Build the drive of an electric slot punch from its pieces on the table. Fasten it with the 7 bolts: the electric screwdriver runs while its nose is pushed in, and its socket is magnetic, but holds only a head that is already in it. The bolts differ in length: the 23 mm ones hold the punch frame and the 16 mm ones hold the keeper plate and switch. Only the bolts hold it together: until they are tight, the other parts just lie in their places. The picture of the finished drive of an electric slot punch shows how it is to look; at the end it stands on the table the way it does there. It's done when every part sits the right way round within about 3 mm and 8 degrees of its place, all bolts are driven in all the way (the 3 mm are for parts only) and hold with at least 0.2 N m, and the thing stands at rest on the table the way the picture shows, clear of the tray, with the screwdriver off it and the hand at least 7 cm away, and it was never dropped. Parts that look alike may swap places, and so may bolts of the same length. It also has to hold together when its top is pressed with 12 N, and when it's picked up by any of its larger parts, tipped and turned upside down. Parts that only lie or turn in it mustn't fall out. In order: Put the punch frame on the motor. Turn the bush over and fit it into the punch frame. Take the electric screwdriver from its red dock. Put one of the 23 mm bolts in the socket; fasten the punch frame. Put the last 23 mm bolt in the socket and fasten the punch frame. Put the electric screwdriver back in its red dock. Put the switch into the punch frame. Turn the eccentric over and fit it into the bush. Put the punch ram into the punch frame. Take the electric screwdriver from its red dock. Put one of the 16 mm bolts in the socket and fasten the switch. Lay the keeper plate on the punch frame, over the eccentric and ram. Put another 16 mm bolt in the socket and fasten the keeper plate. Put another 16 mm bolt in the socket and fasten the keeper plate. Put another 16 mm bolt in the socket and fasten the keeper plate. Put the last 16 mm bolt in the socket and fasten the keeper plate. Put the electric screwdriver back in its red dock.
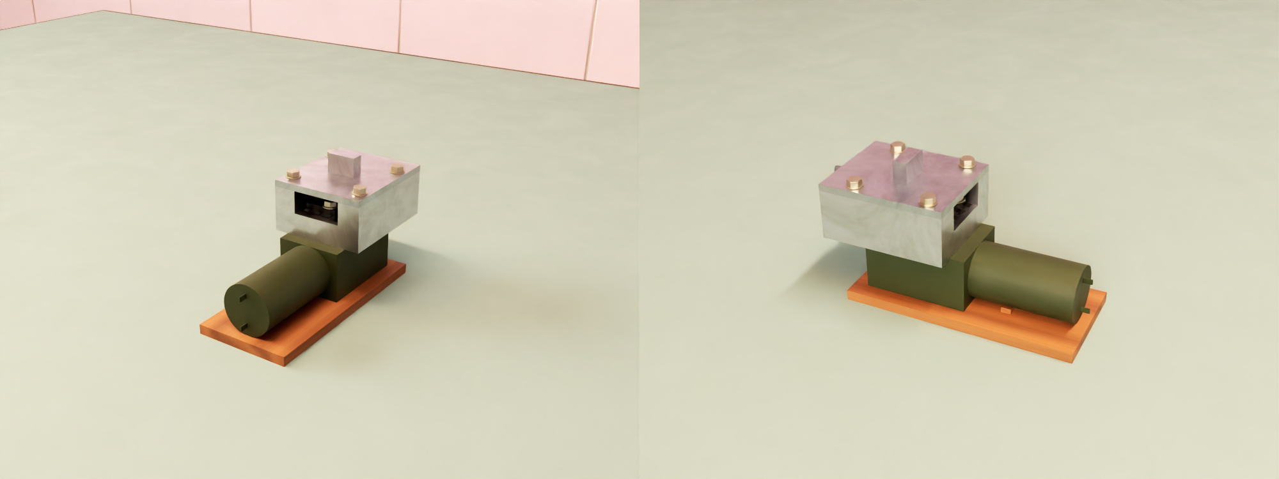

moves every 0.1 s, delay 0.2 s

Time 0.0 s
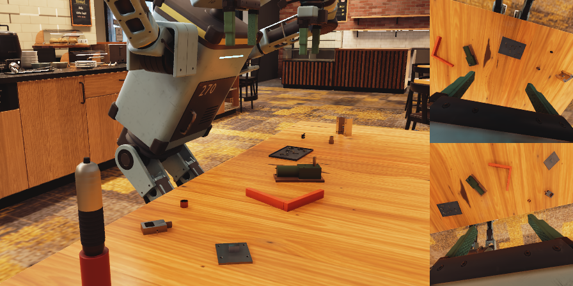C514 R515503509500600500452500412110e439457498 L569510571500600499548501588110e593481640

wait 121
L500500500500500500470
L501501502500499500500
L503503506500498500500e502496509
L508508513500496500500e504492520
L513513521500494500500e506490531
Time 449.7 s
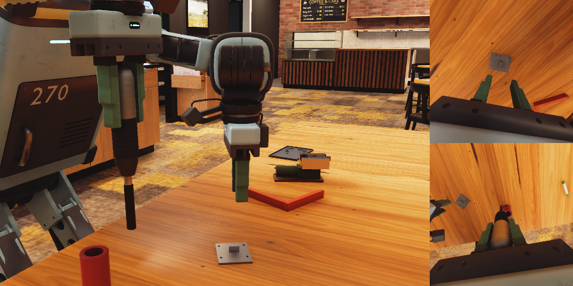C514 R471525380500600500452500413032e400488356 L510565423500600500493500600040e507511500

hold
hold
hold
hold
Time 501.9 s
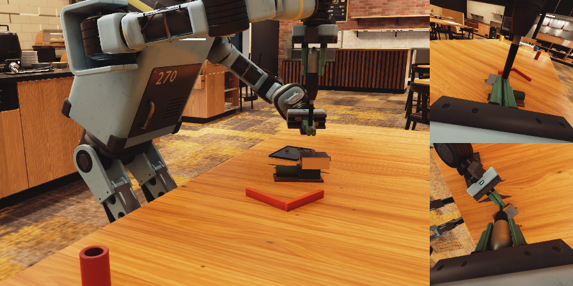C514 R565523542499600499590500455032e505484498 L566563539494518402400500506003e551546669

R500501500500541500500
R500505501500547500500
R500502501500546500500
R500502501500541500500
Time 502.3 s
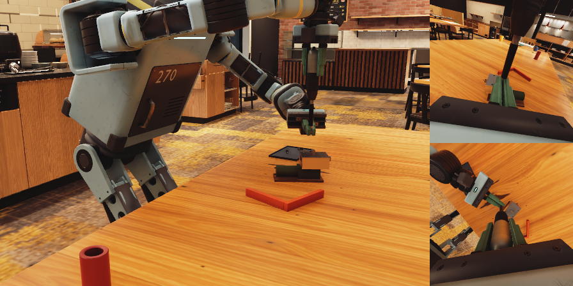C514 R565524542499600499567500425032e505483498 L566563539494518402400500506002e550546668

R500502501501532500500 L500498500
R500502501501520501500
R500502501501510501500
R499502501500505500500
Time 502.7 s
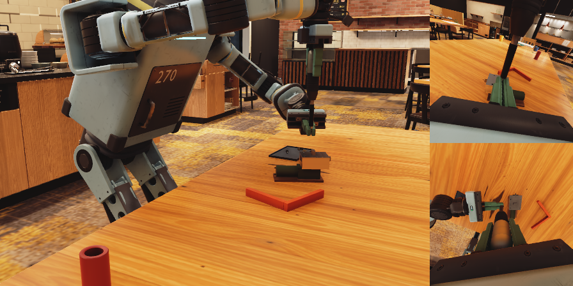C514 R566523542500600499510499401032e505484498 L566563539494518402400500506002e550546668

R499502500500502500500
hold
hold
hold
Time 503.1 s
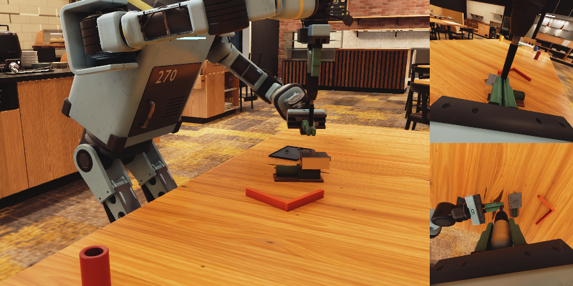C514 R566523542499600499505499400032e505484498 L566563539494517402400500506003e550546668

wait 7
R500501500
R500498500
R500493500
R500489500
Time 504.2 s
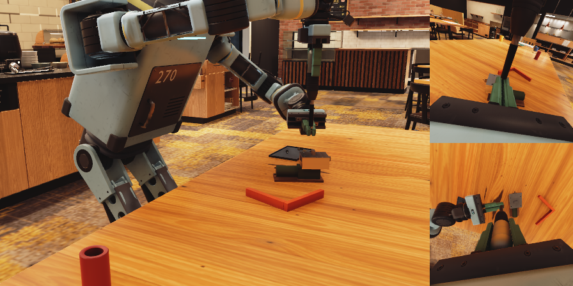C514 R566523542499600499505499400032e505484498 L566562539494517402400500506003e550546668

R500484500e499489503
R500483501
R500488500
R500493499
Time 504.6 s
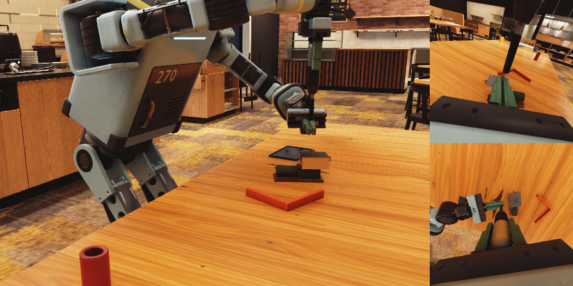C514 R566518542499600499504499400032e505481499 L566562539494517402400500506003e550546668

hold
hold
hold
hold
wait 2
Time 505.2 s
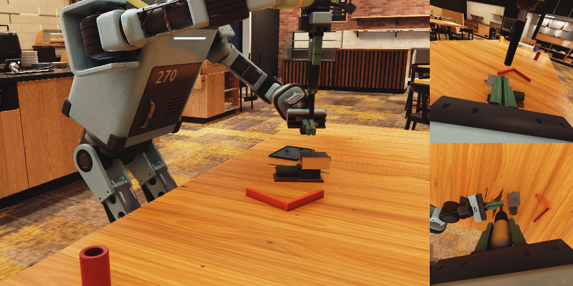C514 R566516542499600499504499400032e505479500 L566562539494517402400500506003e550546668

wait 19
R500500500
R500502499
R499506498
R499510498
R500513498
R501514499500499500500
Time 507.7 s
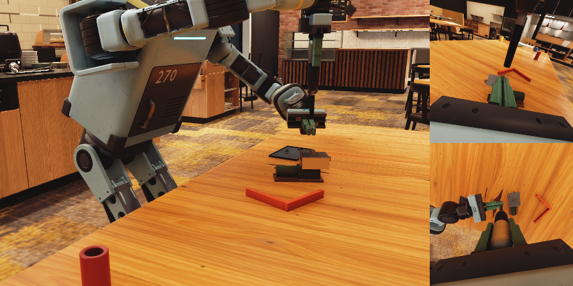C514 R566518542499600499504499400032e505481498 L566562539494517402400500506003e550546668

R500510500500492500500
R500504501500483500500
R499501501500477500500e500499500 L500498500
R499501501500472500500
